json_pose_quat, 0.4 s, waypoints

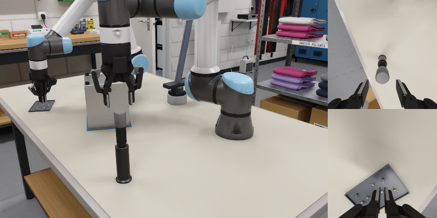R 563 -335 817, 0 -9 -100, 92 40 -4, 8. L 578 434 1016, 0 0 -100, -94 34 0, 55. Camera 964 1124 1275, -58 -74 -35, -79 62 0
{"right": {"position": [0.563, -0.335, 0.817], "rotation": [0.024, 0.546, 0.837, -0.038], "gripper": 0.008}, "left": {"position": [0.578, 0.434, 1.016], "rotation": [0.002, 0.574, -0.819, 0.000], "gripper": 0.055}}

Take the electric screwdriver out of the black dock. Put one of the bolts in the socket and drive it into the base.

{"right": {"position": [0.563, -0.336, 0.814], "rotation": [0.029, 0.544, 0.837, -0.037], "gripper": 0.009}, "left": {"position": [0.577, 0.433, 1.015], "rotation": [0.001, 0.574, -0.819, -0.001]}}
